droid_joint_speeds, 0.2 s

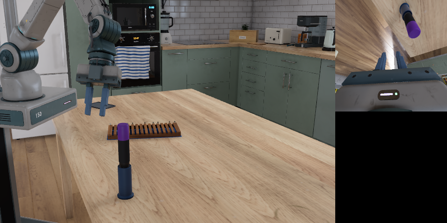R joints 7 37 -29 92 -5 41 54, 553 -341 264, 2 -41 -91, 98 17 -5, 28. Torso joints 564. Base. Camera 990 -1156 513, -27 93 -27, 96 28 0

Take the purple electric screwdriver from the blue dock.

[0.54, -0.22, 0.65, 0.07, 0.13, -0.14, -1.26, 0.71, 0.000, 0.000, 0.000, 0.00]
